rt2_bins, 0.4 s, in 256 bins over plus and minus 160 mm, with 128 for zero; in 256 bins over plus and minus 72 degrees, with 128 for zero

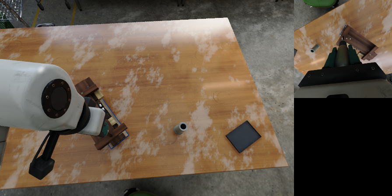R 506 363 334, -1 0 -100, -20 98 0, 35. Base. Head 20 68. Camera 495 215 703, 35 13 -93, 34 -94 0

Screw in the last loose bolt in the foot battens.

0 128 129 142 128 128 128 252 128 128 128 128 128
